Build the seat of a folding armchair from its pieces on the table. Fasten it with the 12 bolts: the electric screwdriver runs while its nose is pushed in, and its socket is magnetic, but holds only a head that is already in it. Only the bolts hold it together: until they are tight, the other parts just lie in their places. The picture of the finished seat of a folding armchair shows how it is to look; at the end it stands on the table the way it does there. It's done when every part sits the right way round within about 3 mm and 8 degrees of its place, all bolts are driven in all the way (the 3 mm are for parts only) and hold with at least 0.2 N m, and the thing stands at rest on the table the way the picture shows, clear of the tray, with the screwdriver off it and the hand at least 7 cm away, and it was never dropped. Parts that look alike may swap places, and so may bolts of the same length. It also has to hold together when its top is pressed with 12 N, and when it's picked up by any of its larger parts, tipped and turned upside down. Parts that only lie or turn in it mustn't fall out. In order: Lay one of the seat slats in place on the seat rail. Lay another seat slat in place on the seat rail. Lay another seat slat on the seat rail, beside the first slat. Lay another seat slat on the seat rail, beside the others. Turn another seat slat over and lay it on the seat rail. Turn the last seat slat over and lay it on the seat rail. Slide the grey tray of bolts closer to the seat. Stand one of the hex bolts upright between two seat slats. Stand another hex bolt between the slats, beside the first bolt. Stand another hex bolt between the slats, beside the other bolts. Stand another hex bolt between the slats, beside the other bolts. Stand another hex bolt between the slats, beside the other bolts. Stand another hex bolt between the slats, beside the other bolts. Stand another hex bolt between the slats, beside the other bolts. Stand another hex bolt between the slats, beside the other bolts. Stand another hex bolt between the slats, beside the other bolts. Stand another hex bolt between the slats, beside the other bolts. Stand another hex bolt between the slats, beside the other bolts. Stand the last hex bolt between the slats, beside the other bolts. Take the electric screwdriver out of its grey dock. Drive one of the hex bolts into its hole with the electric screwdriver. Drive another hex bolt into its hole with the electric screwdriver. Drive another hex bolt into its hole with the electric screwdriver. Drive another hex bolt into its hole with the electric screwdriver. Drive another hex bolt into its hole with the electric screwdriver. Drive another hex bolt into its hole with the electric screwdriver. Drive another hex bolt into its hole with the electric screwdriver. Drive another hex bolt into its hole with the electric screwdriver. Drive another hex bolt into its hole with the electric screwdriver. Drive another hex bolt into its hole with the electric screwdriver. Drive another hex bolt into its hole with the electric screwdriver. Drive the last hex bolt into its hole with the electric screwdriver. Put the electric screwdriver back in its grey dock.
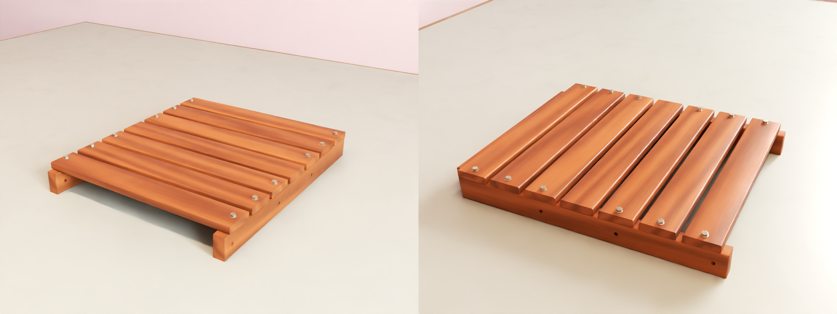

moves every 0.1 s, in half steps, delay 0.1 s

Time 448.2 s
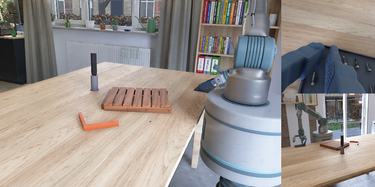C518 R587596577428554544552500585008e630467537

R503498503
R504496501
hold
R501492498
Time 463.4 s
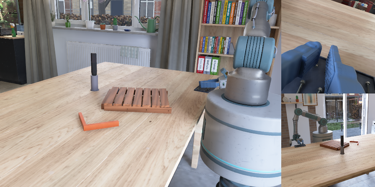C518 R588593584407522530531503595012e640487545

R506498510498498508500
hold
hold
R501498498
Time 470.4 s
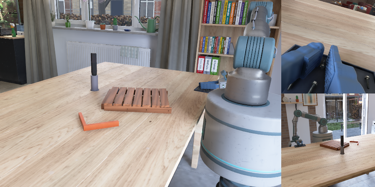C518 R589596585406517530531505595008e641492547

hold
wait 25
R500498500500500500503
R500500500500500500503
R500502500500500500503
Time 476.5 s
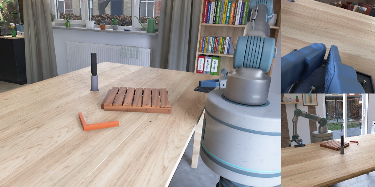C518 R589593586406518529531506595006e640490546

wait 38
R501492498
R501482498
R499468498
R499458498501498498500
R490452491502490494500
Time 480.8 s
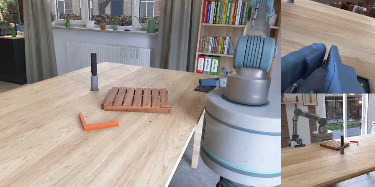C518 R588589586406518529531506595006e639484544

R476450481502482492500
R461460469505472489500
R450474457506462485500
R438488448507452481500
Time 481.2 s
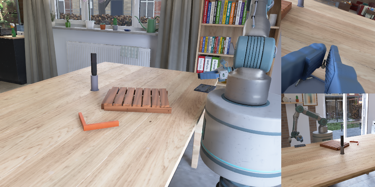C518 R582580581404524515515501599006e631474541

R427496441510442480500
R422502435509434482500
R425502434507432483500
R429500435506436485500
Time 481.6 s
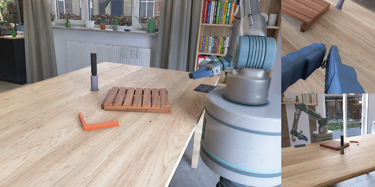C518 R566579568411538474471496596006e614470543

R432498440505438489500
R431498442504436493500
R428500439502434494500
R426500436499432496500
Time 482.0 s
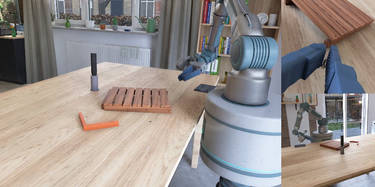C518 R550580555436546438429497571006e592471544

R429500435497432497500
R433500440494436500500
R438500448491440502500
R446506456489448501500
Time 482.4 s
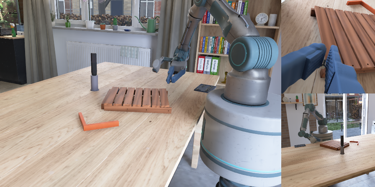C518 R535580542475544414404500527006e568478543

R455512461489456501500
R469516471491468502500
R479516480496480501500
R489514489498490501500
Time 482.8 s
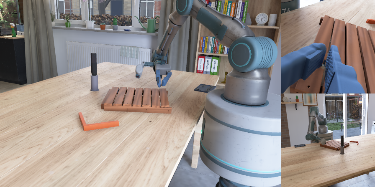C518 R525584535503538408400500497006e554487541

R495510495
R501506498
hold
hold
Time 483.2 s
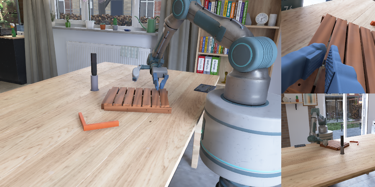C518 R524586534505537407400499494006e552489542

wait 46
R501498498
R502498501
R501498502
R503498503
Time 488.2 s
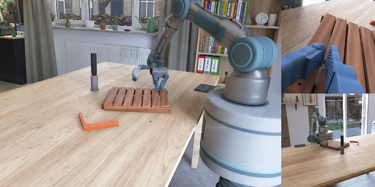C518 R524586534505537407400499494006e553489542

hold
R504498501
hold
R502498501
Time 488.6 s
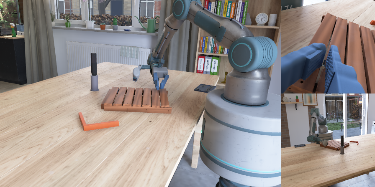C518 R525586535505537407400499494006e553489542

R501500498
R501504498
R501504498
R501502498
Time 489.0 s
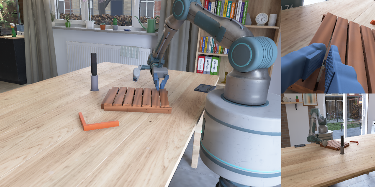C518 R525587535505537407400499494006e553490542

R501502498
R501504498
R501504496
R501498498
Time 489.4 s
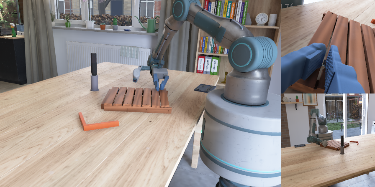C518 R525588535505537407400499494006e553491543

hold
hold
R501498496
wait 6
R501494496
R501492496
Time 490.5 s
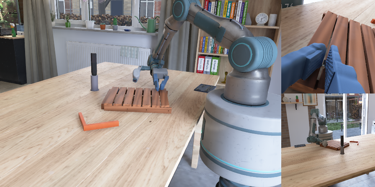C518 R525588535505537407400499494006e553491542

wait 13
R501496498
hold
R500498500
R502502499
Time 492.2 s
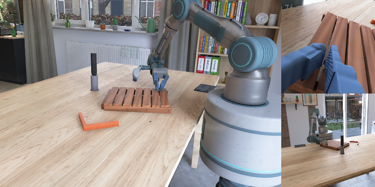C518 R525587535505537407400499494006e553490542

hold
R501498498502500501503
hold
hold
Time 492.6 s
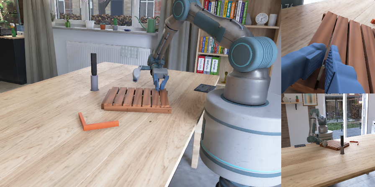C518 R525587536505538408400499494006e553490542

R501494496
R501490496
R502488499
R502488499500500500514
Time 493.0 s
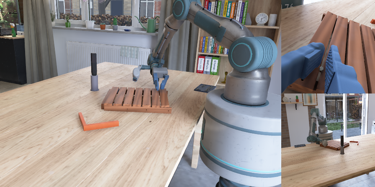C518 R525586535505538408400499494008e553489542

hold
R501496498
hold
hold
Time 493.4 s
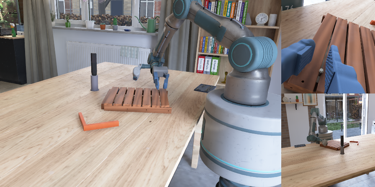C518 R525585536505538408400499494022e553489542

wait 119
R501496498
R502490499
R502484499
R510480503502506499500
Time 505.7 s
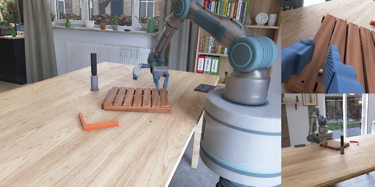C518 R525584536505538408400499494022e554488541

R516478509507516498490
R530476521511528497500
R543478531514538495500
R555490540516550496500
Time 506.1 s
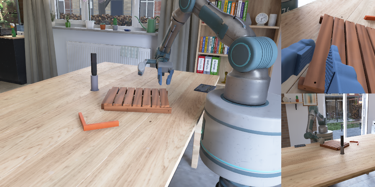C518 R531580540488544411401502514013e564478542

R561500548519560497500
R565504551518566497500
R565504551515566498500
R562504552513564499500
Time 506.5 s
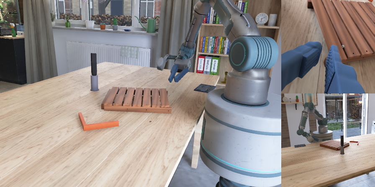C518 R545580552450554432419499559012e587468541

R560500552510562501500
R564500553507562504500
R570502555504564507500
R571502557503566511500
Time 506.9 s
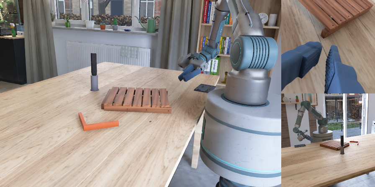C518 R559581564424555466456494590012e606463539

R571500557503566513500
R570498556500564516500
R568496554499560518500
R568498556500560523500
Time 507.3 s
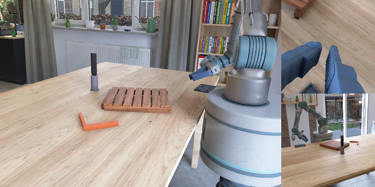C518 R575582577411545507504492600012e623465537

R568498554499558525500
R563506549499552525500
R553514540500542523500
R538526529500530516500
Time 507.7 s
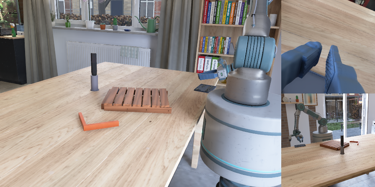C518 R589583588414529541542497591012e635473539

R524532519501520511500
R510532509500510506500
R503528503
R501522498
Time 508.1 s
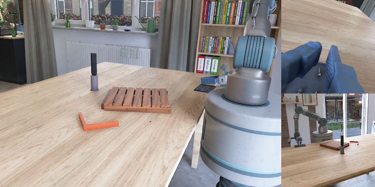C518 R592591591416525549550500587012e639482543

R499514498
R499506498
hold
hold
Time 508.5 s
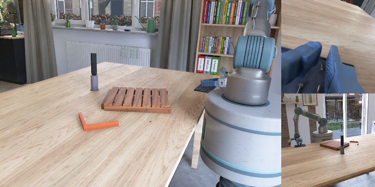C518 R592593591416525549550500587012e640484544

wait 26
R501498498500500500497
R500500500
R499504502502498501500
R498506499
R499508498
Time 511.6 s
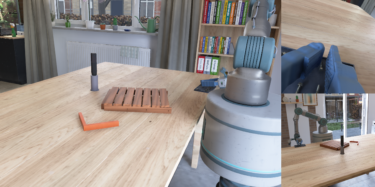C518 R592594591416525548549499587008e640485545

R499506498
R498504499
R498504499
R501506498
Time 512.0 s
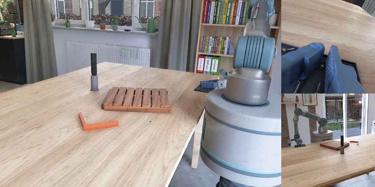C518 R592596591416524548549499587008e640487545

R501498498
hold
hold
hold
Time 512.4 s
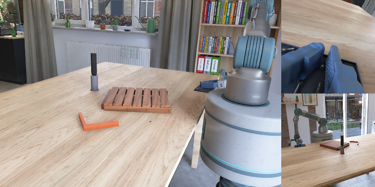C518 R592596591416524548549499587008e640487545

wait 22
R501498498500500500503
R501500498501500498503
R501502498501500498503
hold
R502502499498500499497
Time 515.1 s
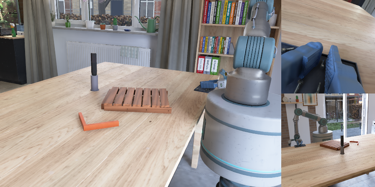C518 R592596591416525548549499587011e640487545

hold
hold
hold
hold
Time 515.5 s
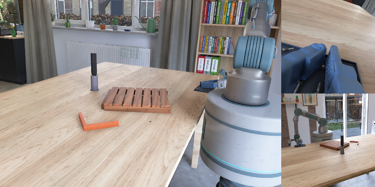C518 R592596591416525548549499587005e640487545

hold
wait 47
R501494498
R501484498
R499468496501498498500
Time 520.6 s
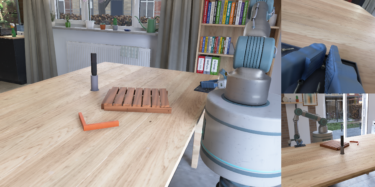C518 R592594591416525548549500587005e640485545

R495454495501496498500
R483446487502488494500
R471448477501480490500
R456460463500468485500
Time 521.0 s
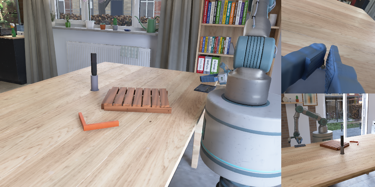C518 R589584589413529541542497591005e635474540

R444472454500458484500
R432486444501448480500
R423498433502440478500
R420504428501436480500
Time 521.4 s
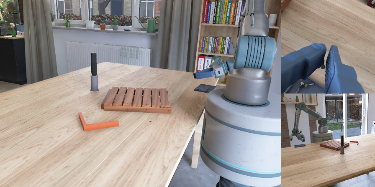C518 R574581577409542508505493600005e623466538

R422502429500434484500
R424500429500432485500
R426496428499432489500
R426494428496432493500
